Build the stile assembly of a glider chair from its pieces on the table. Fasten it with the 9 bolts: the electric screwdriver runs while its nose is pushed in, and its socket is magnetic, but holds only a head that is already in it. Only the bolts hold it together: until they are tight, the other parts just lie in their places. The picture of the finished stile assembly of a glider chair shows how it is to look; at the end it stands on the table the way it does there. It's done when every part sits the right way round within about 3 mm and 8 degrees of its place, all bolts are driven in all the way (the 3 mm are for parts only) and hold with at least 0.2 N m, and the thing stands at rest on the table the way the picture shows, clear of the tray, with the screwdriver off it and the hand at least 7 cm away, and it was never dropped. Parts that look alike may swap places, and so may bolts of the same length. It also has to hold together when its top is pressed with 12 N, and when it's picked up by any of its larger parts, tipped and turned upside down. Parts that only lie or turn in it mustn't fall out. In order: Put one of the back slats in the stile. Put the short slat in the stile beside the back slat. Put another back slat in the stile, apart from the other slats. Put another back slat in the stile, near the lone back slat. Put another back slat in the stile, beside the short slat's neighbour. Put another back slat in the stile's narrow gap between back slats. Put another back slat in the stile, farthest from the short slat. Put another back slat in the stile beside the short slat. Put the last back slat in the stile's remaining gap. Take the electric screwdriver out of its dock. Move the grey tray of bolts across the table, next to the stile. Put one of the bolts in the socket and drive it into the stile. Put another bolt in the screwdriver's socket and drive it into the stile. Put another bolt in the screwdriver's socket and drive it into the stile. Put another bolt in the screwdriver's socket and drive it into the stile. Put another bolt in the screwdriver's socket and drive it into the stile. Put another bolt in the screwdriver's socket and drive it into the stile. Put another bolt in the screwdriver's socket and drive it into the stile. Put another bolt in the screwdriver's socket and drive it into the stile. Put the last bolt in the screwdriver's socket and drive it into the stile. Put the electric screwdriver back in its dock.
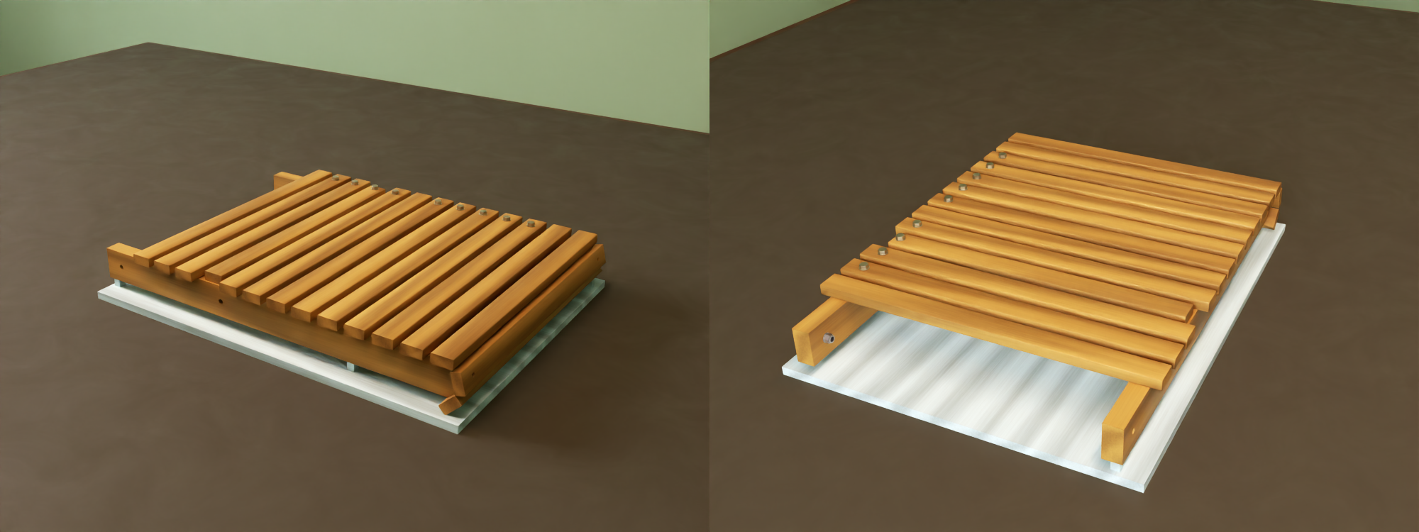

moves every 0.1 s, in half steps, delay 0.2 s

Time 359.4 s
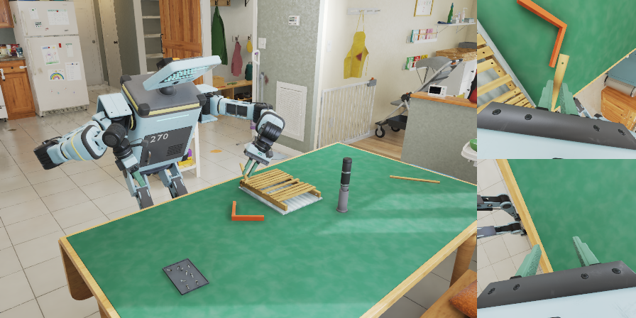C522 R402659581530594517550499413062e315633589 L511669618457590488410458509014e529621702

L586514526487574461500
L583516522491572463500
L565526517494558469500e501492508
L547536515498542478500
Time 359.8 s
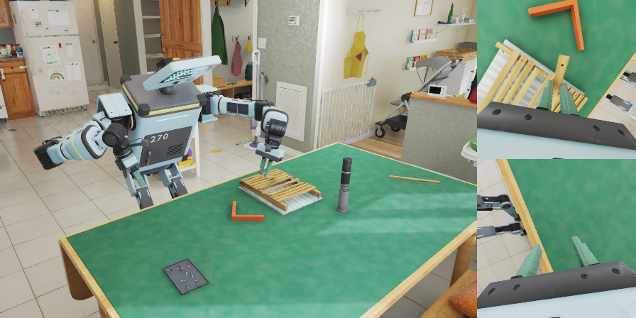C522 R402659581530594517550499413060e315633589 L530672624481598493422489561014e530619704

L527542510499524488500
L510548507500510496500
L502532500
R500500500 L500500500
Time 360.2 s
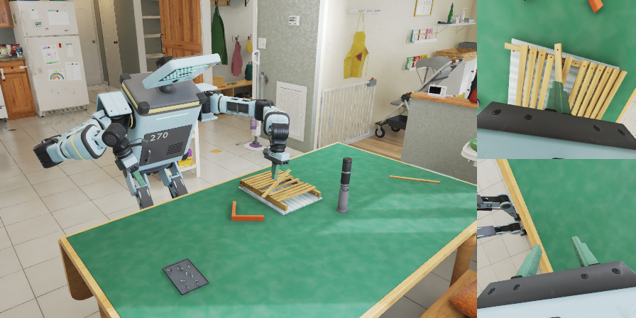C522 R402659581530594517550499413060e314632589 L538678627493600496440499580000e530620705

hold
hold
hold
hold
